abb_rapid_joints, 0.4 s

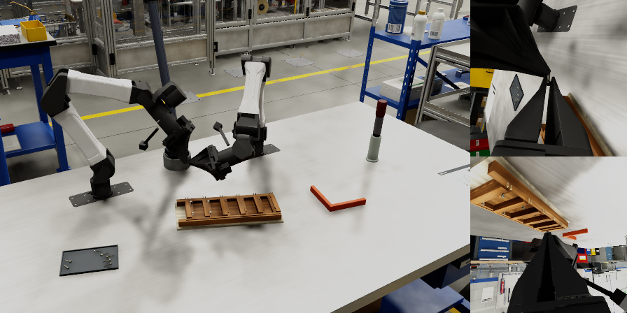R joints 72 -27 131 38 111 14, 191 -64 128, 52 44 -73, -73 67 -13, 2. L joints 40 11 122 15 27 54, 207 -43 125, -39 -84 -39, -13 46 -88, 6. Camera 1417 -640 873, -75 47 -48, 52 85 2
T_ROB_R: MoveAbsJ [71.9,-27.2,130.8,38.0,111.2,13.9], vmax, fine, tool0;
T_ROB_R: g_MoveTo 1.7;
T_ROB_L: MoveAbsJ [40.1,11.1,122.0,14.6,27.2,53.5], vmax, fine, tool0;
T_ROB_L: g_MoveTo 5.9;

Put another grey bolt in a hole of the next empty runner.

T_ROB_R: MoveAbsJ [71.9,-27.3,130.8,37.8,111.0,13.9], vmax, fine, tool0;
T_ROB_R: g_MoveTo 16.6;
T_ROB_L: g_MoveTo 2.5;
